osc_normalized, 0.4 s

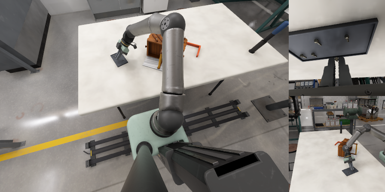R 627 179 35, -12 66 -75, -98 -18 0, 6. Base. Camera -11 134 623, 39 -11 -91, -28 -96 0

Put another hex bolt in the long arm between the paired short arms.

[0.032, -0.197, 0.335, -0.235, -0.042, -0.003, 1.00, 0.000, 0.000, 0.000]
